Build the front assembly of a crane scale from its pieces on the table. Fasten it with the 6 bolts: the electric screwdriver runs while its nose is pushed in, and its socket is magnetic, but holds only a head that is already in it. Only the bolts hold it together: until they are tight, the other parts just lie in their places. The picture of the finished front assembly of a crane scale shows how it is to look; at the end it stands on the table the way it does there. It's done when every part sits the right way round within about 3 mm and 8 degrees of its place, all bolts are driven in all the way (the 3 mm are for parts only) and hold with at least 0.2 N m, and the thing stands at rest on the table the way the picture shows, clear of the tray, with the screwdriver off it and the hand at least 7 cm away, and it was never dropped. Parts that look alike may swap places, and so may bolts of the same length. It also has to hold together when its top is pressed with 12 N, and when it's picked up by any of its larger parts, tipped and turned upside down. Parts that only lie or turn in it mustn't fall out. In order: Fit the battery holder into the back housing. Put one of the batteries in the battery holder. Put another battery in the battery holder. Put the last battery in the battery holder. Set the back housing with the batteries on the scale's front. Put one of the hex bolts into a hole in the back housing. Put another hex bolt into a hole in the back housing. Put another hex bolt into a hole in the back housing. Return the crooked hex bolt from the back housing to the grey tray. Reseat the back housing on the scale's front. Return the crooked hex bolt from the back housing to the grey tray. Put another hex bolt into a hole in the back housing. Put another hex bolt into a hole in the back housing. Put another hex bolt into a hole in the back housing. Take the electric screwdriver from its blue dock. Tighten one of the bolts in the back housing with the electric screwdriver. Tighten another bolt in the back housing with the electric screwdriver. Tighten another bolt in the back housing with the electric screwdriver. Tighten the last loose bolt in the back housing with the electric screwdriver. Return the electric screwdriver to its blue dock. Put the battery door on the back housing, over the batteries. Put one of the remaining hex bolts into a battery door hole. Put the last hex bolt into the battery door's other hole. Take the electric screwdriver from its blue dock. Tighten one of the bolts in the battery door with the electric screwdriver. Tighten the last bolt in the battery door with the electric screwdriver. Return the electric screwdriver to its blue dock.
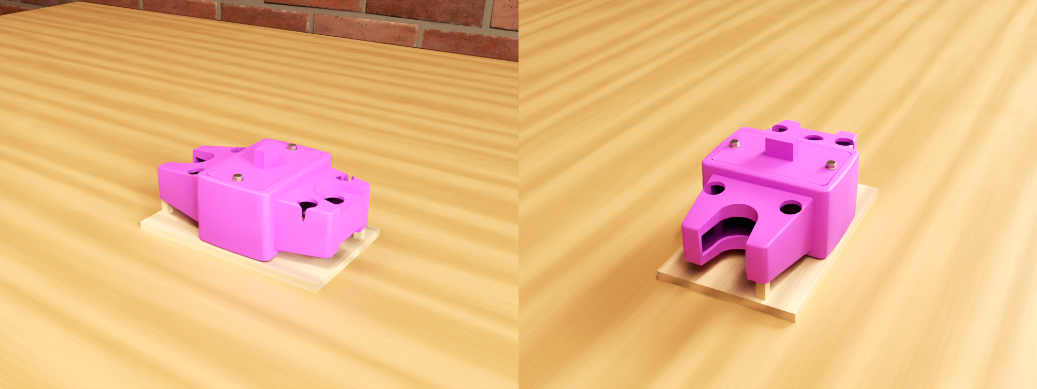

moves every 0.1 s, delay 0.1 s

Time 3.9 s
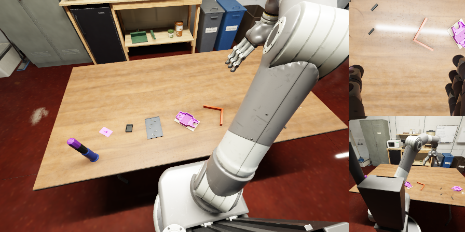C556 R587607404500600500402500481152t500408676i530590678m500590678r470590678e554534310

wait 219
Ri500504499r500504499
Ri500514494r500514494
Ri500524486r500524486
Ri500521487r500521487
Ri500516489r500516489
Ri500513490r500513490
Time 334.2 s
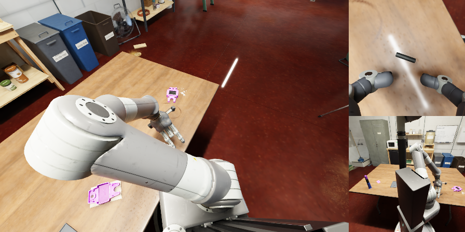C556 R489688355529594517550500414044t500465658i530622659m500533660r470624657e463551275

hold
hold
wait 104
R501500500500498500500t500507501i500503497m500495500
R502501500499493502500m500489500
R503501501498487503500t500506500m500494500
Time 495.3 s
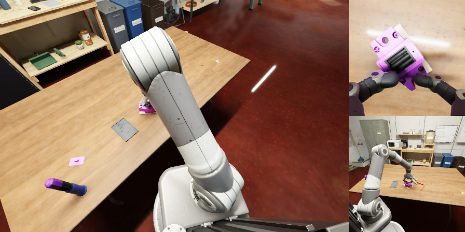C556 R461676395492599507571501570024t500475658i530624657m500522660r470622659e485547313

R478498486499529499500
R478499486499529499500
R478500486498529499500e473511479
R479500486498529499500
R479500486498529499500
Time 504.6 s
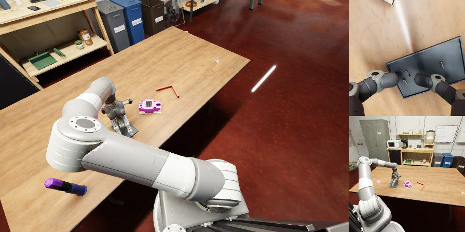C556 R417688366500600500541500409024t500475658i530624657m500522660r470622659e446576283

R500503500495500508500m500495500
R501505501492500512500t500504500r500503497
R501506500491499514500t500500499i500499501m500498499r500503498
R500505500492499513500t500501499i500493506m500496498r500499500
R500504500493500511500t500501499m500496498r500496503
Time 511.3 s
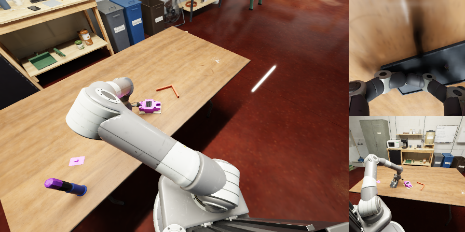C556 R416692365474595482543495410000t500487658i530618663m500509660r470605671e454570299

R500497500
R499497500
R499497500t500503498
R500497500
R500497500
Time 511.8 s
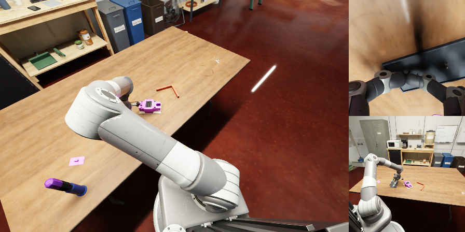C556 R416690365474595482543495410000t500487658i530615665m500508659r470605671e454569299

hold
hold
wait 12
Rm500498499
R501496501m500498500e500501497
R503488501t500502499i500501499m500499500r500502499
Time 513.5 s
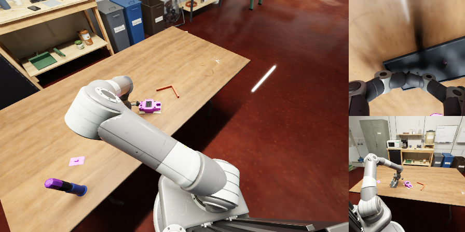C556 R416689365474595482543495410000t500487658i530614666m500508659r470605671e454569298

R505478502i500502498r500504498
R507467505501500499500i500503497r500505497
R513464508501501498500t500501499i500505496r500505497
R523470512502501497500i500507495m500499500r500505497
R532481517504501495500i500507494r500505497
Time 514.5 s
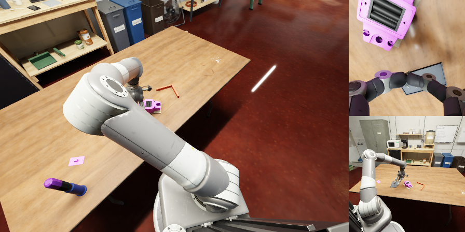C556 R443672381487599495539501408000t500487658i530617663m500509660r470616664e462559297

R534503517505503493500
R529502514504502494500
R523502511504501495500
R515501507503501497500
R508501504i500504497
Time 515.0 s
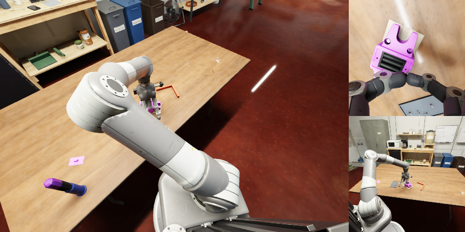C556 R459673389497600504536505407000t500487658i530617664m500509660r470617663e461560298

R504501502
R501500501500500499500
hold
hold
hold
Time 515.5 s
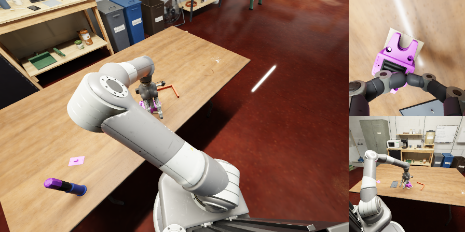C556 R461674390498600505536505407000t500487658i530621661m500509660r470617663e461560299

hold
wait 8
Rm500499499
hold
hold
Rt500501500
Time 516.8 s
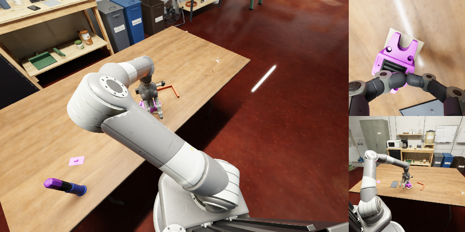C556 R461674390498600505536505407000t500487658i530621661m500509660r470617663e461560299

hold
hold
hold
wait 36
R502501500501500501500
R507502501503500505500
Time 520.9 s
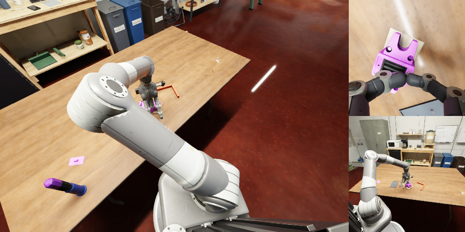C556 R461674390498600505536505407000t500487658i530621661m500509660r470617663e461560299

R512504502505500509500
R513505502506499510500
R510507502505499508500
R505508501503500504500
R502510500
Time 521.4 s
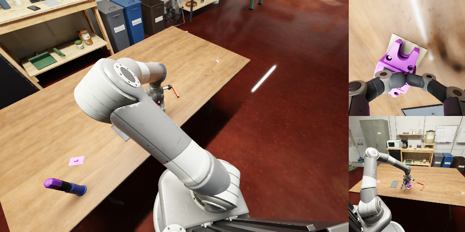C556 R465677391483598513535518408000t500487658i530621661m500509660r470617663e468554301

R500510500
R500509500
hold
R501501500
hold
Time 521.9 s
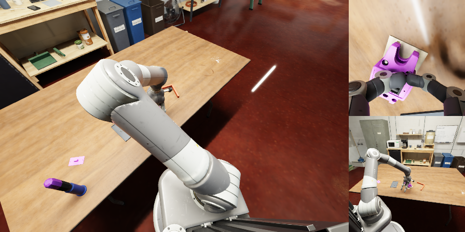C556 R466681391483598513534519408000t500487658i530621661m500509660r470617663e467556303

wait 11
R500501500
R500503500e499505499
R500503500
hold
hold
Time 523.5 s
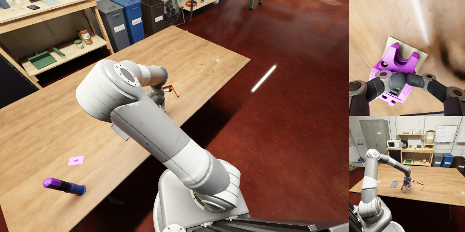C556 R466680391483598513534519408000t500487658i530621661m500509660r470617663e467556302

hold
hold
hold
hold
hold
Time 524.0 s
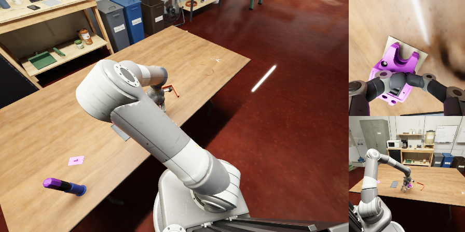C556 R466681391483598513534519408000t500487658i530621661m500509660r470617663e467556302

hold
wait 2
Rt500499500m500501500
Rt500498500m500502500
Rt500497500m500503500
Rt500495500m500504500
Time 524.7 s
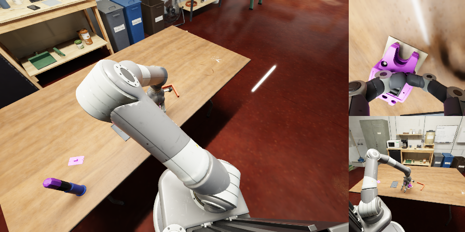C556 R466681391483598513534519408000t500486658i530621661m500510660r470617663e467556302

Ri500501499m500505500r500502498
Rt500498500i500502499r500503498
Rt500501500m500501500
R500497500t500493500i500502498m500508500r500503498
R500492500499500498500t500492500i500502498r500503497
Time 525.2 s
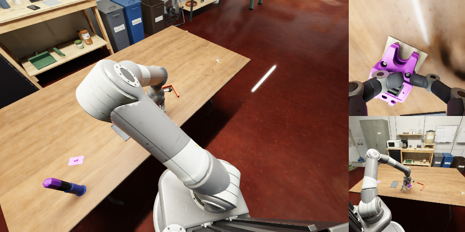C556 R466681391483598513534519408008t500483658i530622659m500515660r470620661e467556302

R498489500498501493500i500503497r500503497
R495490499496501487500i500504496
R493493499495501485500i500505496r500502498
R494494500496501485500
R496495500497501488500i500503497
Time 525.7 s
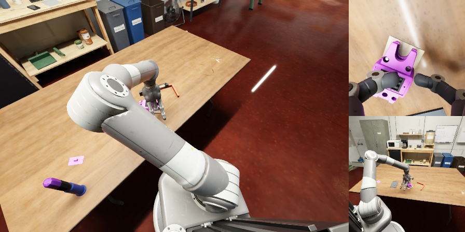C556 R464676391502600508535507407023t500475658i530623658m500522660r470624657e458563297

R497497499498501493500
R498499500499500496500
hold
R500500500
hold
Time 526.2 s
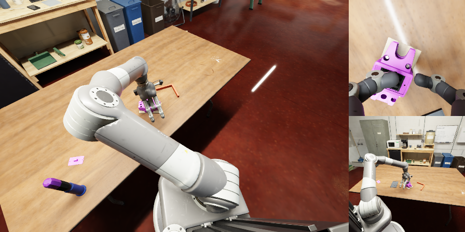C556 R463675391513599506535501406024t500475658i530625657m500522660r470624657e455567297

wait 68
R500500499
R494499493499500501500
R487499485499501502500
R479499476499501502500
R472498469499501503500
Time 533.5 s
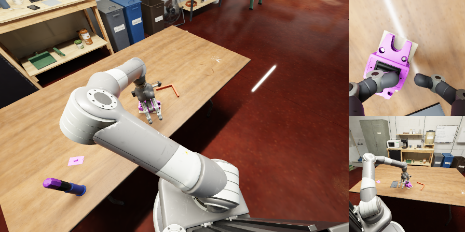C556 R460674386511599504534500406024t500475658i530625657m500522660r470624657e455566294

R469497465499502504500
R469497465498502504500
R468497466498502504500
R467498467498502504500
R469505467498502503500
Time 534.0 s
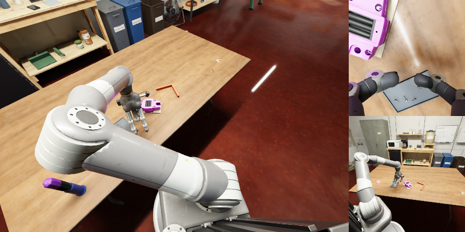C556 R440673365503600502531501405024t500475658i530625657m500522660r470624657e455561276

R472514469498501503500
R480522478
R489525488499500502500
R495522494
R498515498
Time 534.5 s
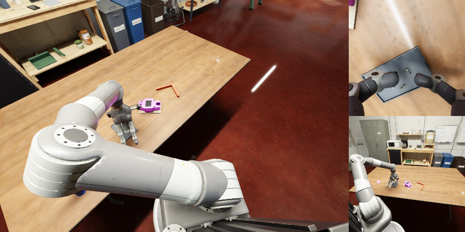C556 R430684354500600500529500404024t500475658i530625657m500522660r470624657e451566271

R499508499500500500500
hold
hold
hold
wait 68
R500501500499500503500t500505500m500495500
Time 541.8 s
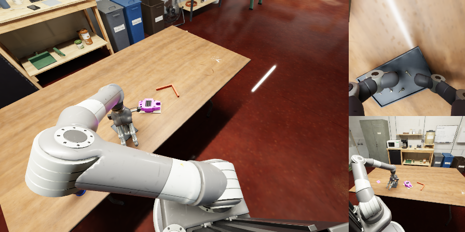C556 R430686354500600500529500404024t500475658i530625657m500522660r470624657e450567271

R500503499497499507500
R500505499494498511500t500505500m500495500
R500506499492497514500t500499500m500499500
R500506500493497515500t500501499i500495504m500497499r500496503
R500505500494498513500t500501499i500493506m500497499r500494505
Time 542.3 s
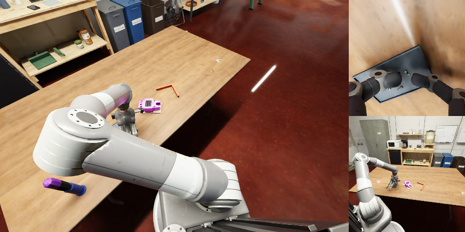C556 R429688353482598490533497406015t500479658i530625657m500517660r470624657e456561284

R500504499496499508500t500502499i500492506r500493505
R499505499t500502499i500492506m500497499r500494505
R500504499499500501500i500492506r500494504
R501502500t500501501i500508494m500502501r500506496
Ri500509493
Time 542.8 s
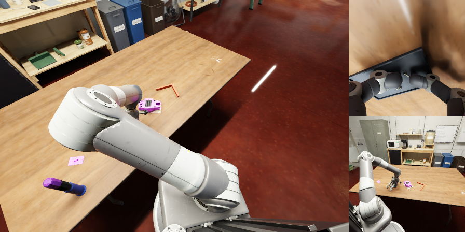C556 R429690353472595485535495406009t500481657i530614665m500513659r470615664e458561289

R500500500i500510492r500507494
Ri500504496r500503497
hold
hold
hold
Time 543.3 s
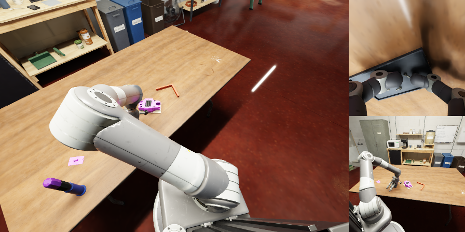C556 R429690353472595485535495406011t500481658i530624657m500516660r470624657e457561289

hold
hold
hold
hold
hold
hold
hold
R499499500
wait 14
R500501500
R500502500
R500503500e500505498
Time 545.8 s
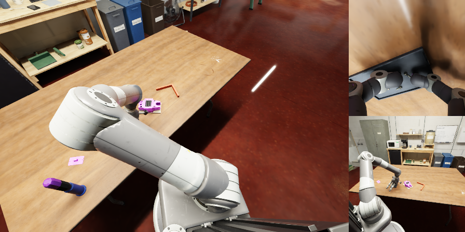C556 R428690353472595485535495406011t500481658i530624657m500516660r470624657e457561289

hold
hold
hold
hold
hold
hold
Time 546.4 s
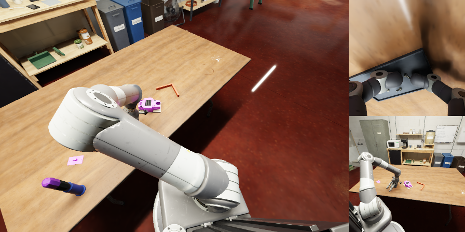C556 R428690353472595485535495406011t500481658i530624657m500516660r470624657e457561289

hold
hold
hold
hold
hold
R500501500
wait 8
Rt500505500m500496500
hold
Rm500495500
Rt500504500m500495500
Rm500495500
Rt500503500m500496500
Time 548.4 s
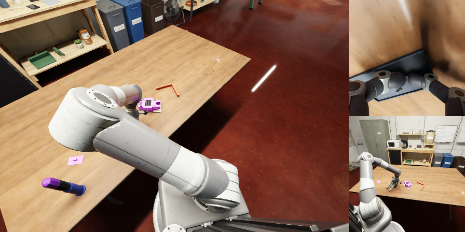C556 R428690353472595485535495406000t500487657i530624657m500510660r470624657e457561289

Rt500499500i500499501m500499499r500500501
Rt500501499i500496503m500497498r500495504
Ri500494505r500493506
Rt500502499i500494505m500496498r500492506
Ri500494505r500492506
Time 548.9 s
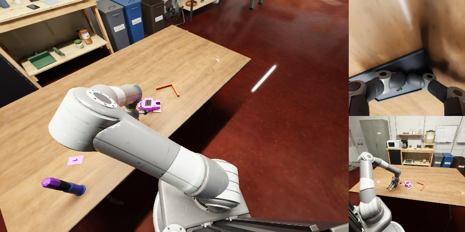C556 R428690353472595485535495406000t500487658i530620660m500509660r470619661e457561289

Ri500494505r500492506
Ri500493505r500493505
Ri500492506r500493505
hold
Ri500492505r500496502
